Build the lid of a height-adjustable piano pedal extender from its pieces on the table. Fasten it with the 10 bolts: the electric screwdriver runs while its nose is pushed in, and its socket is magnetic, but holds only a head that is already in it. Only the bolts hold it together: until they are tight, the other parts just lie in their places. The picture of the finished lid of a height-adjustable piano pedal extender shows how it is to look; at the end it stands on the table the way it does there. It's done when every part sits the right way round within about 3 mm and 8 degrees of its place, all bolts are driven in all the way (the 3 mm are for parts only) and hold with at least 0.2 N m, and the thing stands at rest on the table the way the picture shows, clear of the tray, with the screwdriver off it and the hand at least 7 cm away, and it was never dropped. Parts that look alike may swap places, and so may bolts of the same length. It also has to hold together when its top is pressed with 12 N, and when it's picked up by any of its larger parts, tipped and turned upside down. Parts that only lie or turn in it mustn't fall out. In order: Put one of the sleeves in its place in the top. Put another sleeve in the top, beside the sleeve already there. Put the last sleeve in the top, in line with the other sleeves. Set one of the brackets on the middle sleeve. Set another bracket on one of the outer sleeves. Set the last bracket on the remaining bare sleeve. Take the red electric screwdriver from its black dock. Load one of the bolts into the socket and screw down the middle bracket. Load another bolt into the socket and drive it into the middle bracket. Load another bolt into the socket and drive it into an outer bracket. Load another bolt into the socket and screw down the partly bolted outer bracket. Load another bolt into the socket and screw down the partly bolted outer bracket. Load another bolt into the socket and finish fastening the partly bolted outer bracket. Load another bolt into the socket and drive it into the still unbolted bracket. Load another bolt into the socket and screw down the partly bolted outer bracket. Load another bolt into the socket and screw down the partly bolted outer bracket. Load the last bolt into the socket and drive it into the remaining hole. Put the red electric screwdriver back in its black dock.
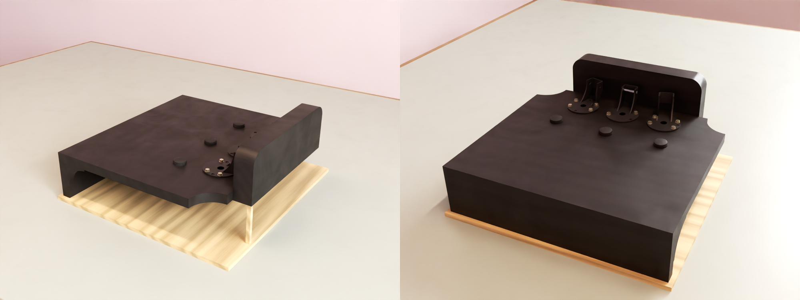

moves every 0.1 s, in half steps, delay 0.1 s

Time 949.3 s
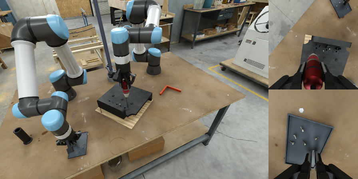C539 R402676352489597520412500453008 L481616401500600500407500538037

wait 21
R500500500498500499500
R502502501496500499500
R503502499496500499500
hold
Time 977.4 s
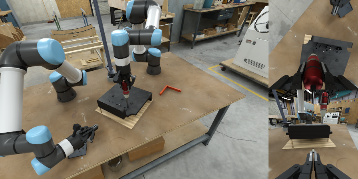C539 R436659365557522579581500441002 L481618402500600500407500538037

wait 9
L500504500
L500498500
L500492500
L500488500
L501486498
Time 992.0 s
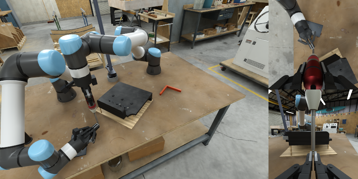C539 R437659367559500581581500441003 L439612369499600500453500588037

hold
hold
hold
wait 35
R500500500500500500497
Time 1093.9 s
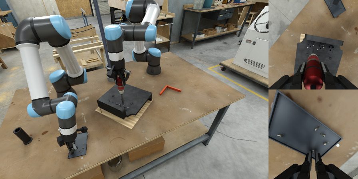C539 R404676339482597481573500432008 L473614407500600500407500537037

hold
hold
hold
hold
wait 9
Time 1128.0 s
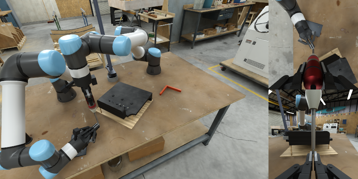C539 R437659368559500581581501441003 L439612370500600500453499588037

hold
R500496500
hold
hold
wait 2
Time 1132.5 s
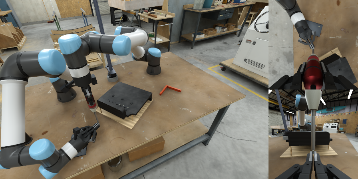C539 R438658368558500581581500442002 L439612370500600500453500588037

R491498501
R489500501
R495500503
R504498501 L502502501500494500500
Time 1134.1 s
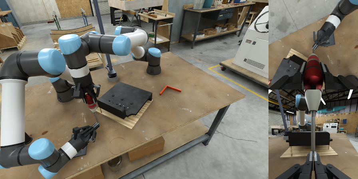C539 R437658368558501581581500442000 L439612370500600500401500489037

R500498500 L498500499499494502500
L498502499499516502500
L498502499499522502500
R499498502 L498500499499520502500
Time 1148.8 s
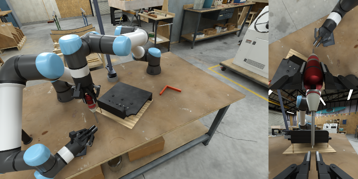C539 R434660363558500581581500442013 L439612370499600500400499502037

R494502492
R486508479
R476510469499502504500
R471508465497506509500
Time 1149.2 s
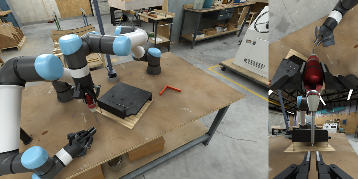C539 R431661360559501581581501441013 L439612370499600500400499502037

R470504471494512517500 L501488504
R476504490491516527500 L502472513
R480504502488518530500 L505454531500504500500
R484504505487518532500 L509444556500510500500
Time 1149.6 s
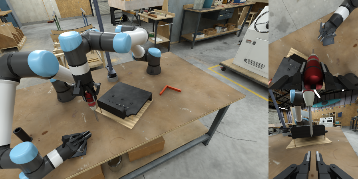C539 R426662356566515574573510433013 L440607373499600500400499503037

R482506504487518532500 L516438573498514499500
R482506504487518532500 L528436583498514499500
R484508503487518532500 L543448581501516498500
R484506503487520532500 L559462576501520498500
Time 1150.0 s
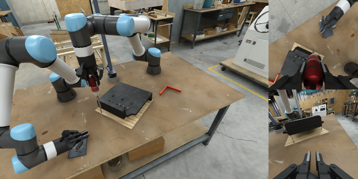C539 R422664357569536563560520422013 L446595390500600499401500514037

R484506505487520532500 L577482559503522499500
R482506504487518532500 L593506537502522501500
R482508504487518534500 L601526514501520498500
R482508504487518534500 L593538499501516498500
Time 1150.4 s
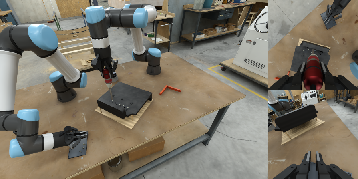C539 R418666358566557549543526413013 L464596399499600500405499530037

R482508504487518532500 L578542492501512498500
R480508504487518532500 L559542492501510498500
R480506504487518532500 L535540495
R480506504487518532500 L516542497498502499500
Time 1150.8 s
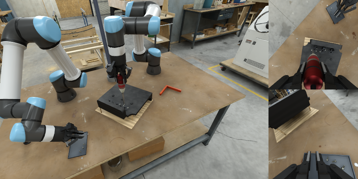C539 R414667359556575535525526407013 L478605397500600500407500537037

R482506504487518532500 L504540499
R482506504487518532500 L500534500
R480504504487518532500 L500524500
R477504505487518532500
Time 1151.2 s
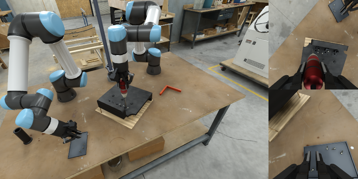C539 R409669360541588522505521402013 L478614397500600500407500537037

R477506505487518532500
R478508503489518532500
R478508503489518532500
R479506506490518530500
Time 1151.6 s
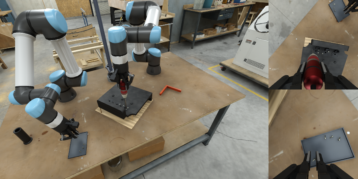C539 R404670360522597510488513402013 L478614397500600500407500537037

R482506504488516530500
R484504503489514526500
R489502503493512521500
R493500502495508515500
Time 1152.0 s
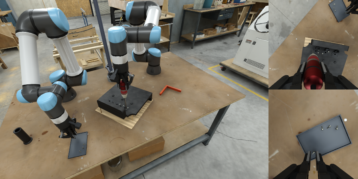C539 R401671361504600501475502403013 L478614397500600499407500537037

R495502503497504509500
hold
hold
hold
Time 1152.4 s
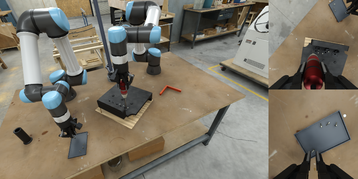C539 R400671362500600500473500404013 L478614397500600499407500537037

hold
hold
hold
hold
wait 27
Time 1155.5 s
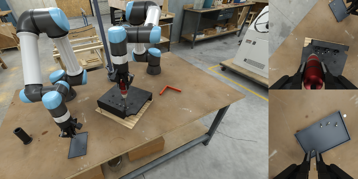C539 R400671362500600500473500404013 L478614397500600499407500537037

hold
hold
hold
hold
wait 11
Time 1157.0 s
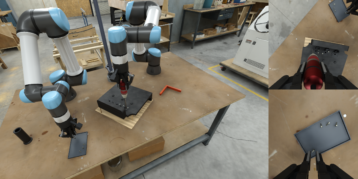C539 R400671362500600500473500404013 L478614397500600499407500537037

hold
hold
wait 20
R500506500 L499498502
R503516499
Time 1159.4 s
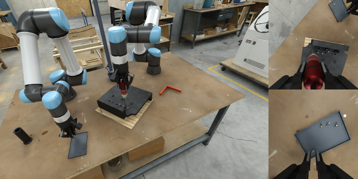C539 R400671362500600500473500404013 L478614397500600499407500537037

R503518499 L499500502
R502516501 L500502500
R500512500 L500502500
R500510500
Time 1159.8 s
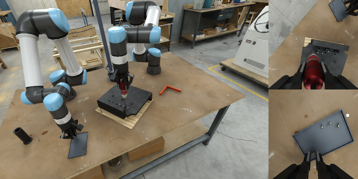C539 R401675361500600500473500404013 L478614397500600499407500537037

R500506500 L500502500
R500504500 L500502500
R500504500 L500504500
hold
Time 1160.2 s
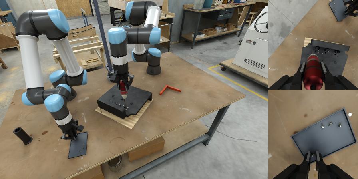C539 R401676361500600500473500404013 L478615397500600499407500537037

R500502500 L500500500
hold
hold
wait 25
R500500500500500500494
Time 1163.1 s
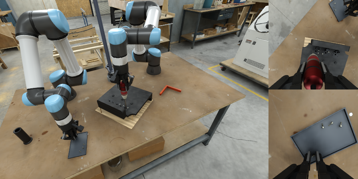C539 R401677361500600500473500404013 L478615397500600499407500537037

L500500500
L500504500
L500506500
L500504500
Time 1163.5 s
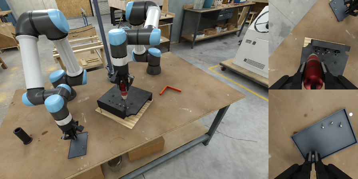C539 R401677361500600500473500404006 L478616397500600500407500537037

R503500497 L500506500
R511498493 L501510498
R514498490
R514500490500500500507 L503508499
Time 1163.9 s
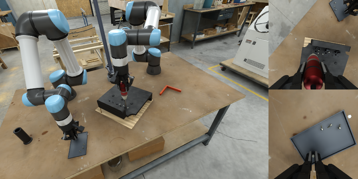C539 R402676360500600500473500404006 L478617397500600500407500537037

R509502492 L502506501
hold
R500500500 L499508502
L497508501
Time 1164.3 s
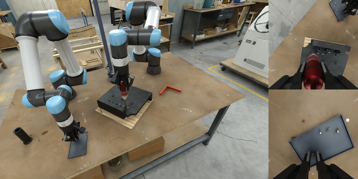C539 R403676359500600500473500404013 L478617397499600500407500537037

R500492500
R499480502502500501500 L498508499
R495476503503500505500
R489482503503500511496 L501506498
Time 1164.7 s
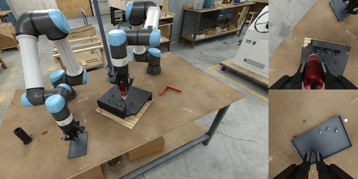C539 R403673359498600500473500404013 L478617397500600499407500537037

R487488502504500514500 L501506498
R489490501503500511500 L502508501
R495496503502500507500
L501508503
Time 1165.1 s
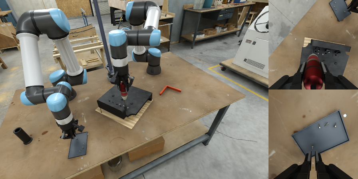C539 R401671360491600502473500404009 L478617397499600499407500537037

R500500500
hold
hold
hold
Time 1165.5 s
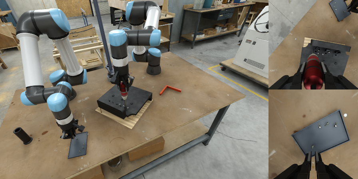C539 R401671360490600503473500404009 L478617398499600499407500537037

hold
hold
hold
hold
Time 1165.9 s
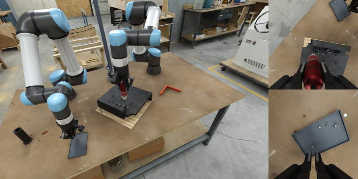C539 R401671360490600503473500404009 L478617398499600499407500537037

hold
hold
hold
hold
